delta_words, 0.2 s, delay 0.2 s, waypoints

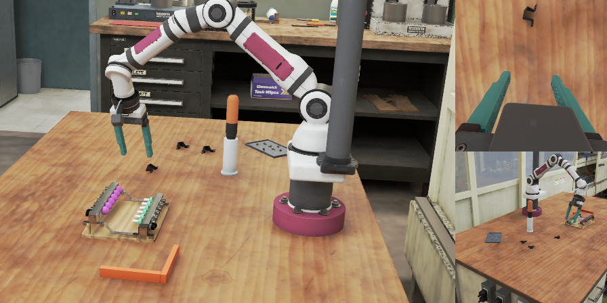R -209 553 1637, 13 94 31, 97 -4 -25, 60. Camera 652, 1 31 95, 100 -5 0

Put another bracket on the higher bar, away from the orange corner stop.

R down 10 away 40 tipnear 1 cw 29 tipleft 6
